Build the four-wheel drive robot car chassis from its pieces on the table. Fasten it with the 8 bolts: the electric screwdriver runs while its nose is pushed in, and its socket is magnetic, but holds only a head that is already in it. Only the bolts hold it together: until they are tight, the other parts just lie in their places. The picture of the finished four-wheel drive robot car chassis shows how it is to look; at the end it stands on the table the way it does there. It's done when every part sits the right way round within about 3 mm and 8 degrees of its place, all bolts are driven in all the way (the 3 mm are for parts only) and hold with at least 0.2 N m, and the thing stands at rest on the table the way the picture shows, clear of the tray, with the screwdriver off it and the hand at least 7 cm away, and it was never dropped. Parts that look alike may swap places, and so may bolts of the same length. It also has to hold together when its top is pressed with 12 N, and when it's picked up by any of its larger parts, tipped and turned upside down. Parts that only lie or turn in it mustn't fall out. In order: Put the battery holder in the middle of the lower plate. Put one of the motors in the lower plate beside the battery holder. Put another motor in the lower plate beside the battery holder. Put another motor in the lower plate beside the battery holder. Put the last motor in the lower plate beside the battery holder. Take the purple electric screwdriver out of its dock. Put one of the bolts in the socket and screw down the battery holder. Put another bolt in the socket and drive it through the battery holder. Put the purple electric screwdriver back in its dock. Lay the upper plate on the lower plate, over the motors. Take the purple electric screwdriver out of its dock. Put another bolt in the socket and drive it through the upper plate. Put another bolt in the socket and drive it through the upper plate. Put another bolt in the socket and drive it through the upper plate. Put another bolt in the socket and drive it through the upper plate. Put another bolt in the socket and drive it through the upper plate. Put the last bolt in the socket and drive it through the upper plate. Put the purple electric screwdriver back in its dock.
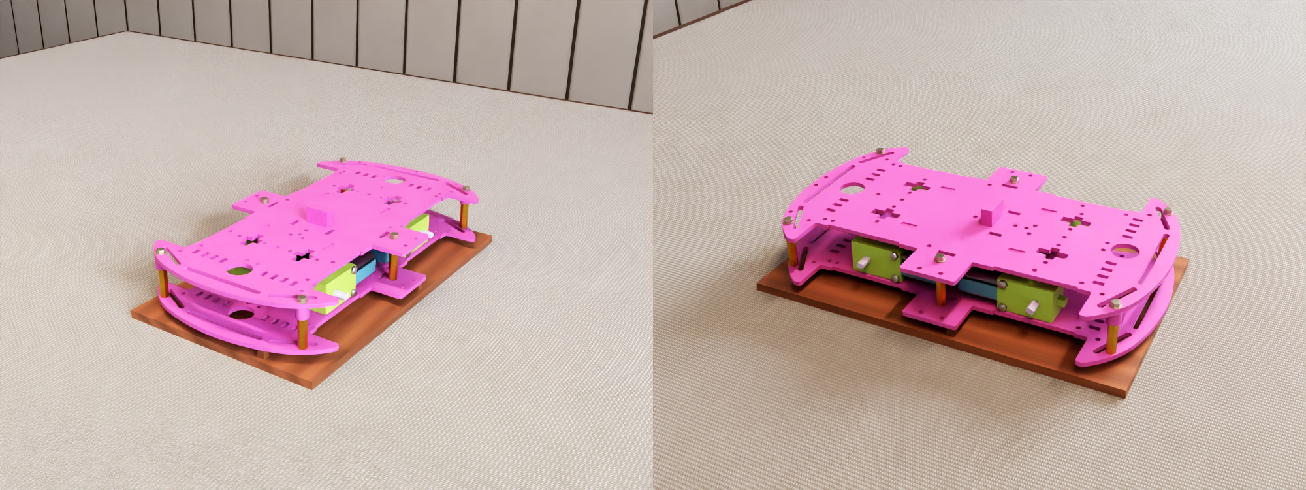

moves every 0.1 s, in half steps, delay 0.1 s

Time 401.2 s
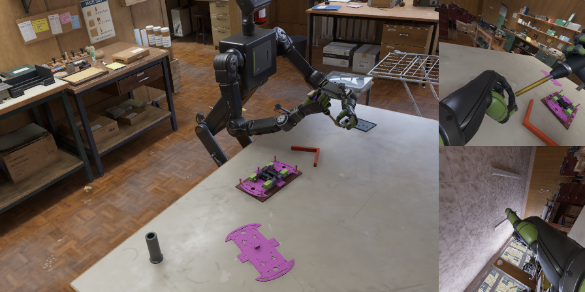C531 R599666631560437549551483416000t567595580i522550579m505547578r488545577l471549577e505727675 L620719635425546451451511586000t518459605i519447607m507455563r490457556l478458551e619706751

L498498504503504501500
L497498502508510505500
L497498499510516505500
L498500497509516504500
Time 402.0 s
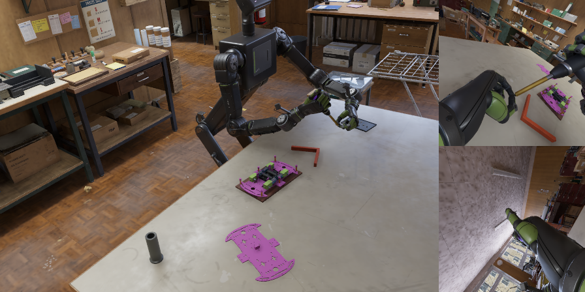C531 R599666631560437549551483416000t567595580i522550579m505547578r488545577l471549577e505727675 L620719635420546461458504591000t518459605i519447607m507455563r490457556l478458551e620702746

L499496506493490497500
L496496505496494498500e501506513
hold
L498498501
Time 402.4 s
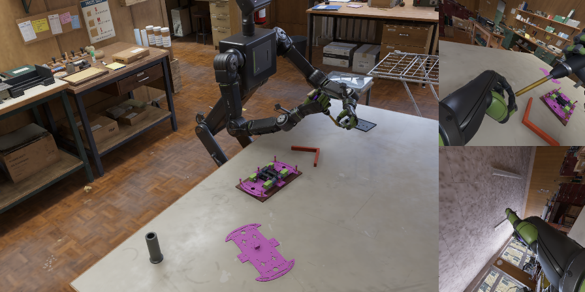C531 R599666631561437549551483416000t567595580i522550579m505547578r488545577l471549577e505727675 L620719636424546455453509588000t518459605i519447607m507455563r490457556l478458551e620704750

L501502502
L502506503
L503508505
L503504505
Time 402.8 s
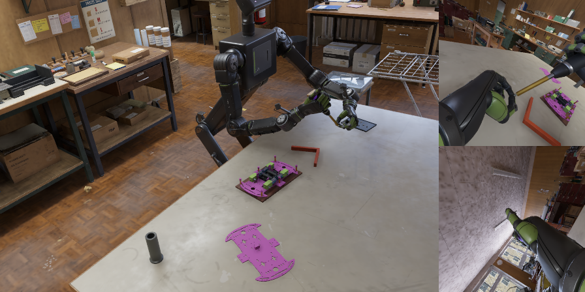C531 R599666631561437549551483416000t567595580i522550579m505547578r488545577l471549577e505727675 L620720636424546455453509588000t518459605i519447607m507455563r490457556l478458551e620704750

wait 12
L498498501
hold
hold
hold
hold
hold
hold
hold
hold
hold
hold
hold
Lt502495497
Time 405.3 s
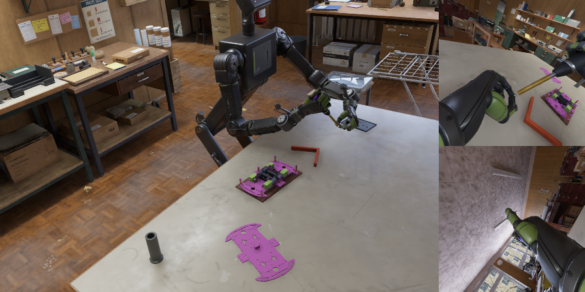C531 R599666631560437549551483416000t567595580i522550579m505547578r488545577l471549577e505727675 L621720636424546455453509588000t518459605i519447607m507455563r490457556l478458551e619705750

hold
hold
Lt501495497
hold
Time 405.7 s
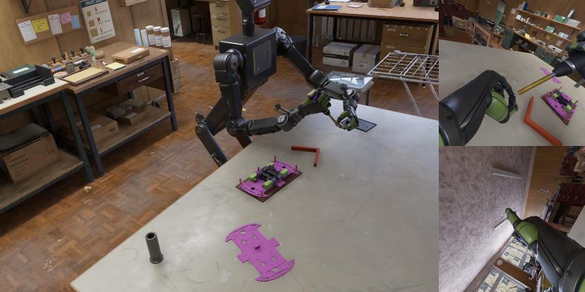C531 R599666631560437549551483416000t567595580i522550579m505547578r488545577l471549577e505727675 L621720636424546455453509588000t519459605i519447607m507455563r490457556l478458551e619705750

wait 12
Lt500495497
hold
hold
hold
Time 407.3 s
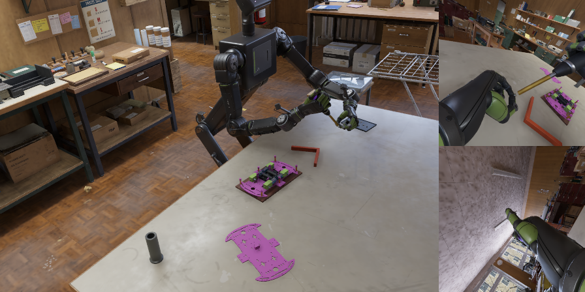C531 R599666631560437549551483416000t567595580i522550579m505547578r488545577l471549577e505727675 L621720636424546455453509588000t519459605i519447607m507455563r490457556l478458551e619705750

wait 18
R498496504 L499496506
R496494512 L498494511
R491490523 L492492521
R483486537 L485488536
R479484549 L478484547
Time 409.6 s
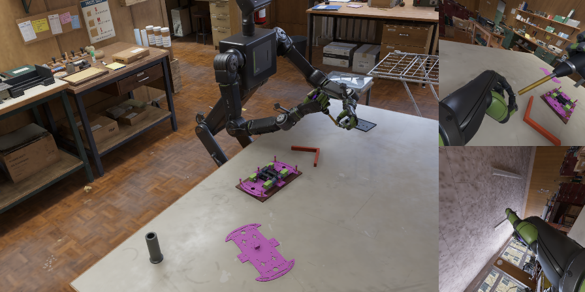C531 R598665633560437549551483416000t567595580i522550579m505547578r488545577l471549577e504728676 L620720638424546455453509588000t519459605i519447607m507455563r490457556l478458551e620705752

R478480559 L476482556
R477478560 L477482560498500501500
R477480560 L479484563
R477482557 L479484561e508500564
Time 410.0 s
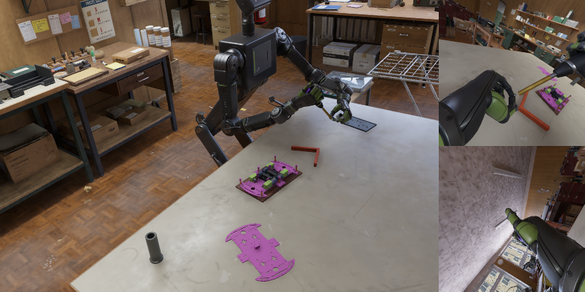C531 R594661645561437549551483416000t567595580i522550579m505547578r488545577l471549577e497729682 L616717649424546454453509588000t519459605i519447607m507455563r490457556l478458551e621708765

R481482555e471500518 L481482555
R483486548 L481484545
R487490535r500499497 L485488533
R491494520 L491494520
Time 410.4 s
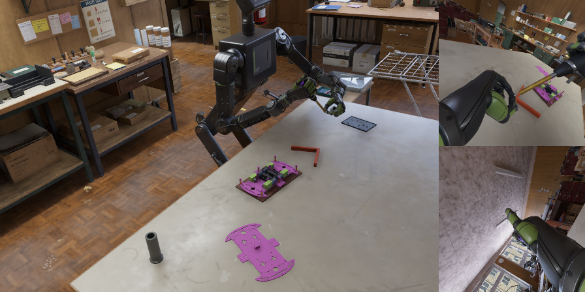C531 R589658657561437549551483416000t567595580i522550579m505547578r488545577l471549577e491729687 L612713661424546454453510588000t519459605i519447607m507455563r490457556l478458551e622708778

hold
R498496501
hold
Rl500499499 L498496501
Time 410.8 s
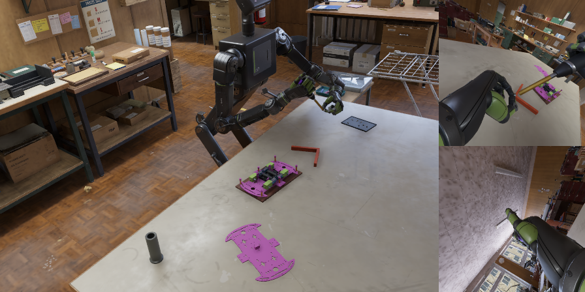C531 R589658659561437549551483416000t567595580i522550579m505547578r488544577l471549577e490729688 L611713664424546454453509588000t519459605i519447607m507455563r490457556l478458551e622708781

hold
hold
Rm500500496
hold
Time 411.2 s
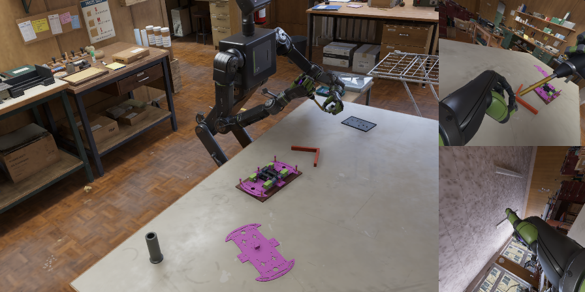C531 R589658659560437549551483416000t567595580i522550579m505547578r488544577l471548577e490729688 L611713664424546454453509588000t519459605i519447607m507455563r490457556l478458551e622708781

hold
hold
Rm500500496
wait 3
Rr500500497
hold
Lt499495497
hold
hold
Lt500495497
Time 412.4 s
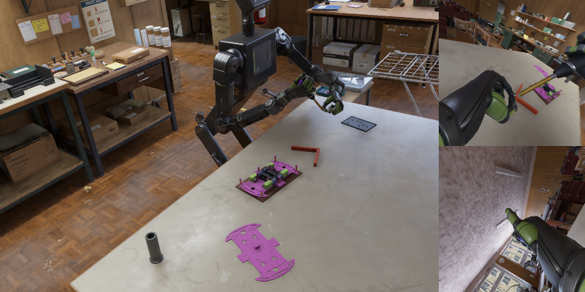C531 R589658659560437549551483416000t567595580i522550579m505546578r488544577l471548577e490729688 L611713664424546454453509588000t518459605i519447607m507455563r490457556l478458551e622708781

hold
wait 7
L494498502
L488498503
L488496503
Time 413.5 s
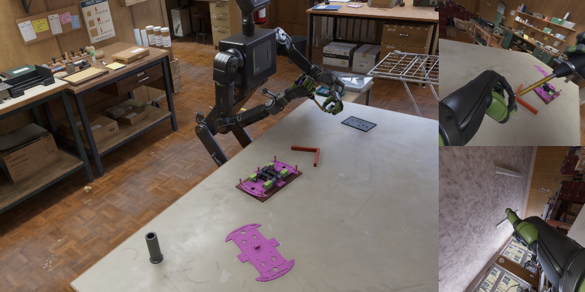C531 R589658659560437549551483416000t567595580i522550579m505546578r488544577l471548577e490729688 L610713664424546454453510588000t518459605i519447607m507455563r490457556l478458551e622708781

L492496503
hold
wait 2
Lt501495497
hold
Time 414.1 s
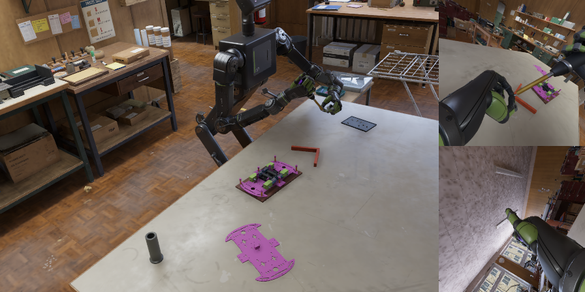C531 R589658659560437549551483416000t567595580i522550579m505546578r488544577l471548577e490729688 L609713664424546454453509588000t518459605i519447607m507455563r490457556l478458551e622708781

hold
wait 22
L499496498
L498494497
L495494496
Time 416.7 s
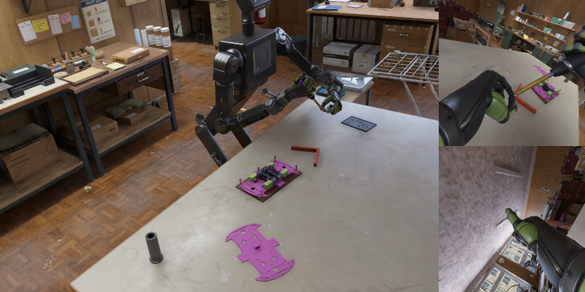C531 R589658659560437549551483416000t567595580i522550579m505546578r488544577l471548577e490729688 L609712664424546454453509588000t518459605i519447607m507455563r490457556l478458551e622708781

L493494497
L496494500497496499500
L497496502496492498500
L497498502493492497500
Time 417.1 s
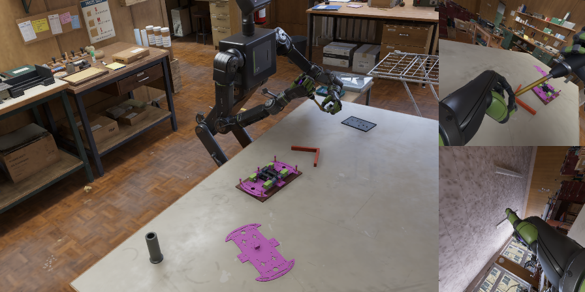C531 R589658659560437549551483416000t567595580i522550579m505546578r488544577l471548577e490729688 L609712663424546453452510587000t518459605i519447607m507455563r490457556l478458551e622708781

L497500502493492497500
L497500499500498500500
L498498497506508501500
L500498496509514504500
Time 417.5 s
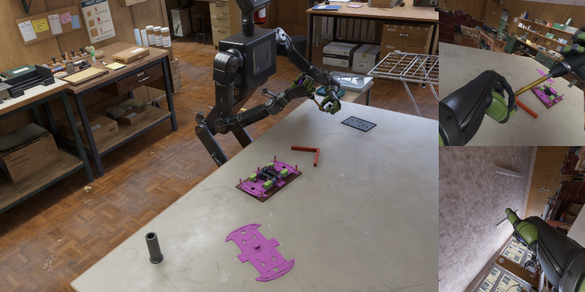C531 R589658659561437549551483416000t567595580i522550579m505546578r488544577l471548577e490729688 L609712663427545448448513585000t518459605i519447607m507455563r490457556l478458551e621709782

L501496497510516505500
L500494500509514504500
L499494503507508503500
L498496504500500500500
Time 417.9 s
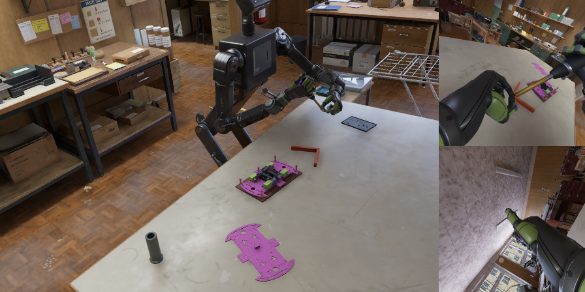C531 R589658659561437549551483416000t567595580i522550579m505546578r488544577l471548577e490729688 L609712663421546460457505590000t518459605i519447607m507455563r490457556l478458551e624707778

L496496505495494496500
L497498502500502500500
Rl500499499 L497498499510516505500
L498500497517524508500
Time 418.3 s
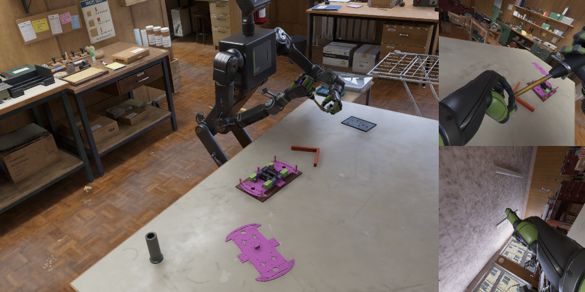C531 R588658659561438549551483416000t567595580i522550579m505546578r488544577l471548577e490729688 L608712664421546460458505590000t518459605i519447607m507455563r490457556l478458551e624707778

L498498497519526507500
Rl500499499 L499498498519526507500i500504498
Rm500500496 L499498498519526507500
L499498498517524508500
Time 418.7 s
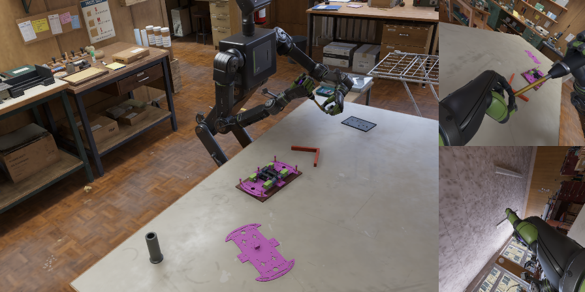C531 R589658659561437549551483416000t567595580i522550579m505546578r488544576l471548577e490729688 L608712664413545482476491597000t518459605i519447607m507455563r490457556l478458551e628702769

Rl500499499 L501498497517524508500
L500498500519526507500
L500498500518526505500
L498500501516526506500
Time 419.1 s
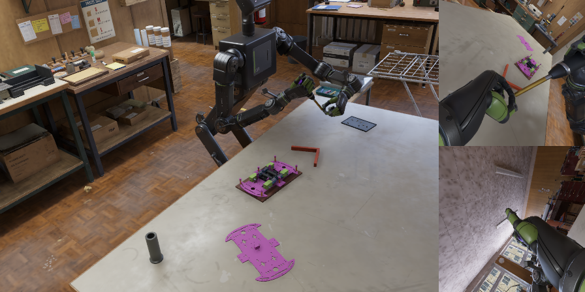C531 R589658659560437549551483416000t567595580i522549579m505546577r488544576l471547576e490729688 L608711664409540506496477597000t518459605i519447607m507455563r490457556l478458551e630697757

L496500500517524508500
L496500500519524507500
L497500499518526505500
Rl500499499 L498500497516526506500
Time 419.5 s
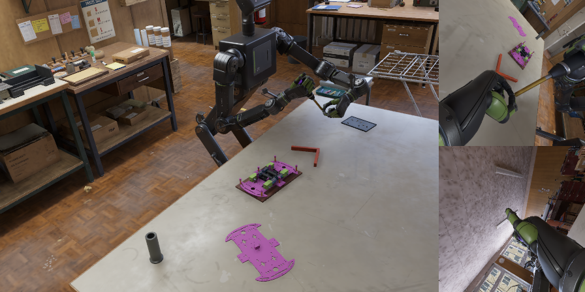C531 R589658659560437549551483416000t567595580i522549579m505546577r488544576l471547576e490729689 L608711665410533528516464592000t518459605i519447607m507455563r490457556l478458551e629690744

L498500497516524506500
L498498501
L499496503500500500500
hold
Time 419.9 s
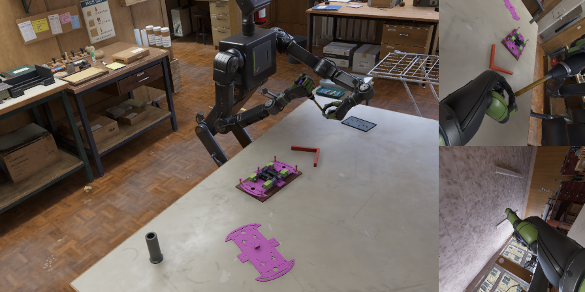C531 R588658659561437549551483416000t567595580i522549579m505546577r488544576l471547576e490729688 L608711665414525545531456584000t518459606i519447607m507455563r490457556l478458551e625683731

hold
L502500503
L504504502
L505506504
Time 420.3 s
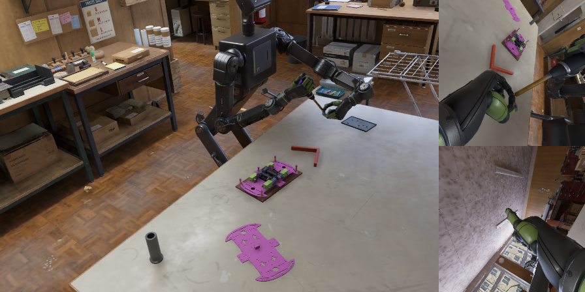C531 R589658659560437549551483416000t567595580i522549579m505546577r488544576l471547576e490729689 L608711665414525544530457585000t518459606i519447607m507455563r490457556l478458551e625683732

L505506504
Lt501494497i501504498
Rr500500497 Lt500495498
hold
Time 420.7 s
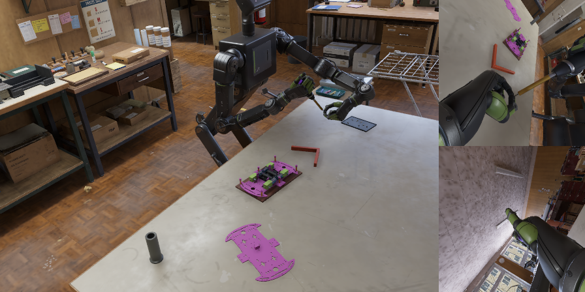C531 R589658659560437549551483416000t567595580i522549579m505546577r488544576l471546576e490729689 L609713665414525544530457585000t519459605i519448606m507455563r490457556l478458551e625683731

Li501504498
Lt500495497
hold
hold
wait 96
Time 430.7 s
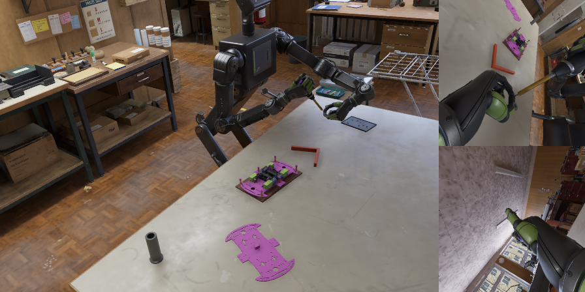C531 R589658659560437549551483416000t567595580i522549579m505546577r488544576l471546576e490729688 L609713665414525544530457585000t519458606i520448607m507455563r490457556l478458551e625683731

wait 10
Li500504498
Lt500499498i500501499m500501503r500501502l500501501
Lt499505500i499495501m500501506r500502506l501501503
Lt499509501i498491501m499501510r500503507l501502508
Lm499501508r500501507l500502505
Lm500500502l500501503
Lm500500502r500500502l500500502
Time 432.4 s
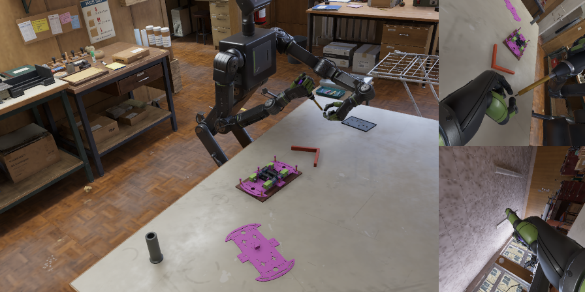C531 R588658659560437549551483416000t567595580i522549579m505546577r488544576l471546576e490729688 L609713665414525544530457585002t517465606i518441607m506456572r490460563l479460557e625683731

Lr500500502l500500502
L501498502499498498500
L509494499496492498500
R498494501 L518492495494486494500
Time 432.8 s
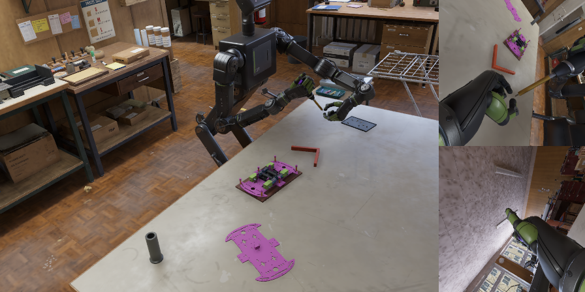C531 R588658659560437549551483416000t567595580i522549579m505546577r488544576l471546576e490729688 L610713665413526542529457586004t517467607i518439608m506456574r490460566l479461559e625683732

R493488500 L534490490491484489500
R487480494 L541488490488488484500
R475474480498500504500 L526490496481502474500
R462476463495500508500 L506492501474516467500
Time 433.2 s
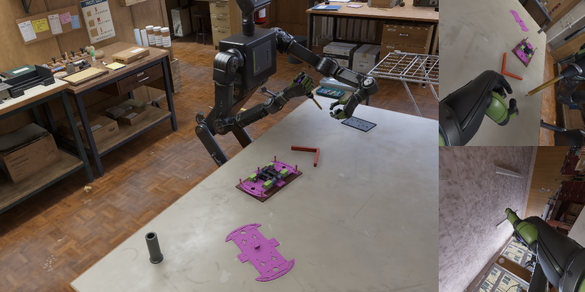C531 R587655658561438549551483416000t567595580i522549579m505546577r488544576l471546576e488729685 L617711663413538532517462591004t517467607i518439608m506456574r490460566l479461559e628682735

R452492443494500513500 L495494503467522464500
R448506429492502517500 L494494506463522464500
R449516428490502521500 L495496508461522465500
R452520429490500521500 L495496510463522464500
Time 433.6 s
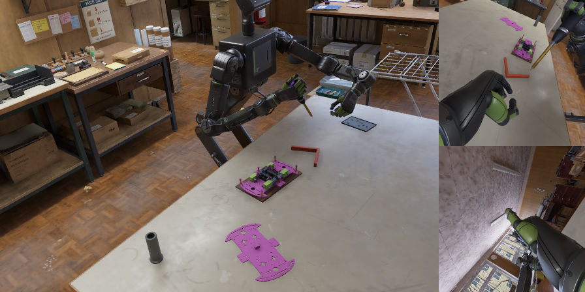C531 R576656644568448552553485416000t567595580i522549579m505546577r488544576l471546576e474722669 L618712663433567531524481595004t517467607i518439608m506456574r490460566l479461559e631683740

R454522427490500521500e441458464 L495496510463522464500e516504537
R453524426490500521500 L493498512463524464500
R454524425490500521500 L494500513465522463500
R454526420491500523500 L492502514465522463500
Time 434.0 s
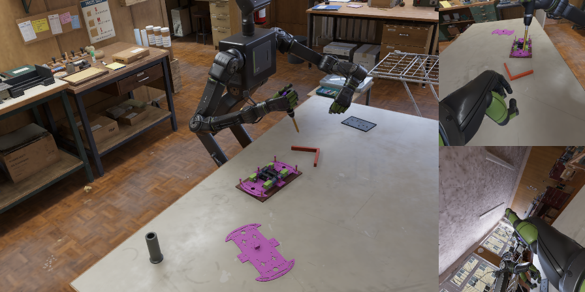C531 R566662627575463555555488417000t567595580i522549579m505546577r488544576l471546576e460713662 L617713664459590518538499592004t517467607i518439608m506456574r490460566l479461559e634684748

R454530420490500521500 L493500512472526463500
R452532421490502521500m500500496 L493502512479530463500
R453532423490502521500e480464468 L492502510487528468500
R457530425490500521500 L494502509494522475500
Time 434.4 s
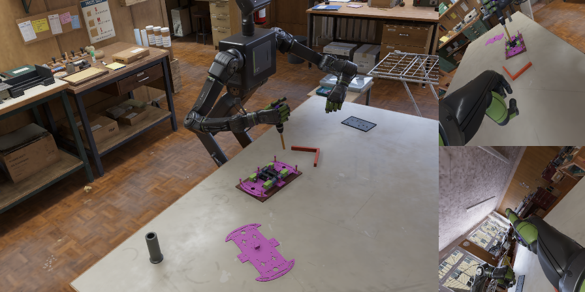C531 R556670609580480556556491418000t567595580i522549578m505546577r488544576l471546576e455706656 L617714666488599504557503582004t517467607i518439608m506456574r490460566l479461559e636686754

R459532431491500520500 L495500508494514483500
R465534444492500517500 L496498505494508490500
R476536466493500512500i500499497 L499498506
R488538484 L500498504498500501500
